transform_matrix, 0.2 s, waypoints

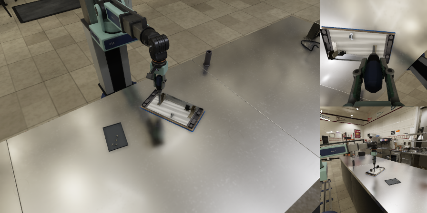R 688 -45 927, 1 -1 -100, -84 -54 -1, 30. Base. Camera 1359 -471 1647, -56 36 -74, 55 84 -1
matrix: 0.541 -0.841 0.013 0.688 -0.841 -0.541 -0.006 -0.045 0.012 -0.007 -1.000 0.927; gripper: 0.030
base: 0.000 0.000 0.000

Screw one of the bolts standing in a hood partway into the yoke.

matrix: 0.541 -0.841 0.013 0.688 -0.841 -0.541 -0.006 -0.045 0.012 -0.007 -1.000 0.925; gripper: 0.001
